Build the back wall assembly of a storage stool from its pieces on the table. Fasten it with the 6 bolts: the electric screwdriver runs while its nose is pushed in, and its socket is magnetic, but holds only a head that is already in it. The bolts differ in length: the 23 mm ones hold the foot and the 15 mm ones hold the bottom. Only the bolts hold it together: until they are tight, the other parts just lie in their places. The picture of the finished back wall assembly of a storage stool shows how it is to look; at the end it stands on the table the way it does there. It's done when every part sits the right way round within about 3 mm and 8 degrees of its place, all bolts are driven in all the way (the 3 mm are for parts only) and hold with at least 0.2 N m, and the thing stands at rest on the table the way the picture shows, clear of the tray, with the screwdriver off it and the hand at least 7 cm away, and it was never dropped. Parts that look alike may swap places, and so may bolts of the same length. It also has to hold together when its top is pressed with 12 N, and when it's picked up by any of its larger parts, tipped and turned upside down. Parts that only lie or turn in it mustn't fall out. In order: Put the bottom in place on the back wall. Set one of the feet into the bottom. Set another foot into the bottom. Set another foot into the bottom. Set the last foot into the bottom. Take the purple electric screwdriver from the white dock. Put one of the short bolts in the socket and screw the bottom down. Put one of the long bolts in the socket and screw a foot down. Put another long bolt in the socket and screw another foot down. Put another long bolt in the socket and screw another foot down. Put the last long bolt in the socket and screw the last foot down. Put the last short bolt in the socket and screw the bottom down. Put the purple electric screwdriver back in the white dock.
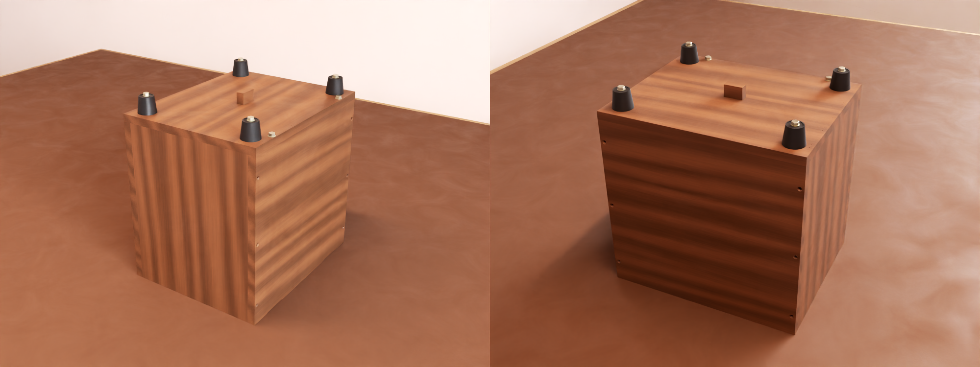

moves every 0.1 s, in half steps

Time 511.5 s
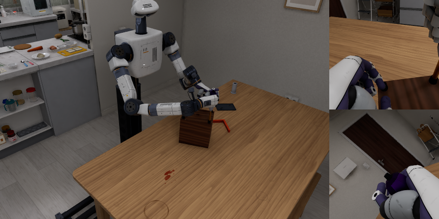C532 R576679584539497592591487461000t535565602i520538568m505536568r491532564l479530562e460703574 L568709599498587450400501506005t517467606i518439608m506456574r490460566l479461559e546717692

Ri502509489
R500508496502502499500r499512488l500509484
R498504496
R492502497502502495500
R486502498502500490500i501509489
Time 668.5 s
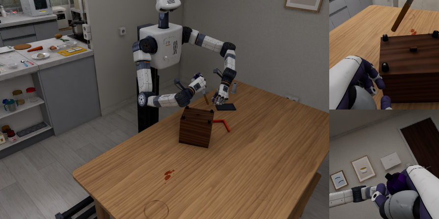C532 R554669612513510599584445494000t535564603i520537568m506536568r491532564l479530562e476713617 L583717616450587498496500600005t518467607i518438608m506456574r490460566l479461559e621663721

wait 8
Ri500509489
hold
hold
Rt499502499
hold
hold
Rt499503498i501509489
hold
Rt499502499
hold
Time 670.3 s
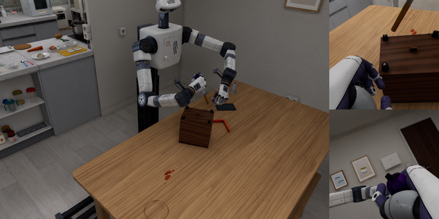C532 R554669612513510599584445494000t535564603i520538568m506536568r491532564l478530562e476713617 L583717616450587498496500600005t518467607i518438608m506456574r490460566l479461559e621663721

L501500502500502500500
L501500506500508500500
L504500512499516498500
L507502517501524497500
Ri502509489 L510502524500534496500
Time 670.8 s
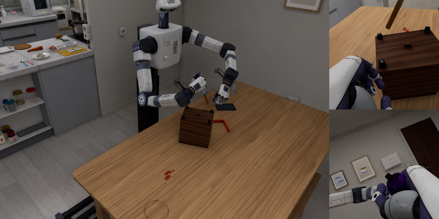C532 R554669612513510599584445494000t535564603i520538568m506536568r491532564l478530562e476713617 L584717618452587504508500600005t518467607i518438608m506456574r490460566l479461559e620665721

L512500532500546496500
L517500536500554496500
L518502538500556496500
L516502539500558496500e491498473
L516502539497558495500
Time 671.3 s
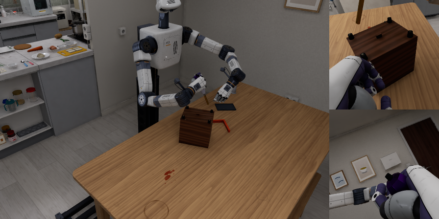C532 R555669612513510599584445494000t535564603i520537568m506536568r491532564l479530562e476713617 L588718628462589524552499586005t518467607i518438608m506456574r490460566l479461559e618668718

L516502539497558495500
L514504540497558495500
Ri501509489m499510490 L514504540497558495500
L512504541497558495500e491488473
L513504543497558495500
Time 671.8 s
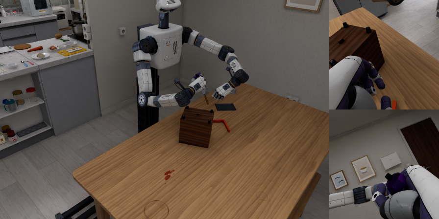C532 R554669612513510599584445494000t535564603i520537568m505536568r491532564l478530562e476713617 L593719639481591536586498551005t518467607i518438608m506456574r490460566l479461559e616666711

L515502542495558496500
Rm500510490 L515502542496558497500
L515502542496558497500
L515504542496558497500e498488492
L516504544495558498500
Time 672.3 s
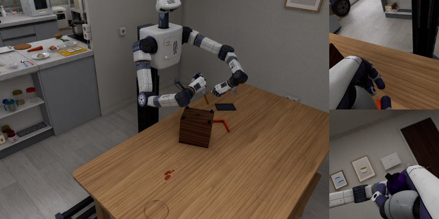C532 R554669612513510599584445494000t535564603i520537568m505536568r491532564l478530562e476713617 L597720648499593537600498509005t518467607i518438608m506456574r490460566l479461559e615664708

L517502545495558498500
L517502545495558498500e508486507
L516504544496558500500e510470506
L515506542496558500500e512458505
L514510540496556500500e511462508
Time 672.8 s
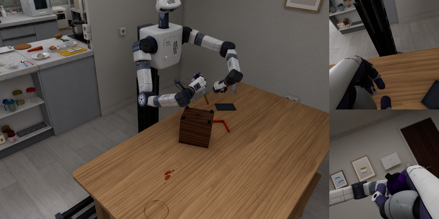C532 R554669612513510599584445494000t535564603i520537568m505536568r491532564l478530562e476713617 L602721659518595527589496455005t518467607i518438608m506456574r490460566l479461559e617659710

L511516539496556502500e510466506
L511524537495556503500e507472505
L510530533496558505500
L511532530496556505500
L510536531497556504500
